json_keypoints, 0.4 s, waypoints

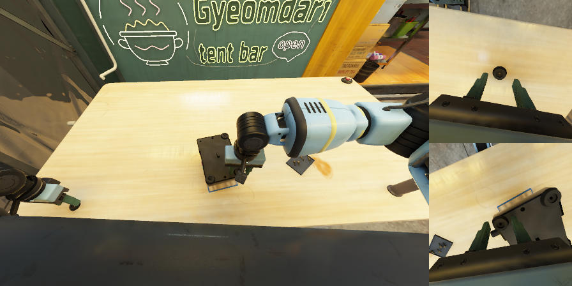R 400 -75 117, 1 0 -100, 1 100 0, 46. L 294 538 37, 0 0 -100, 0 100 0, 54. Base. Camera 173 3 576, 60 2 -80, 4 -100 0
{"right": {"points": [399.6, -75.1, 237.5, 400.2, -107.9, 117.5, 400.5, -42.3, 117.5]}, "left": {"points": [294.0, 538.4, 157.3, 294.2, 575.2, 37.2, 294.3, 501.4, 37.3]}, "base": [0.0, 0.0, 0.000]}

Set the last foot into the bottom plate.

{"right": {"points": [401.3, -79.4, 247.9, 401.8, -111.5, 127.7, 402.2, -45.7, 128.2]}, "left": {"points": [292.1, 536.3, 147.4, 292.4, 573.1, 27.4, 292.4, 499.3, 27.5]}}
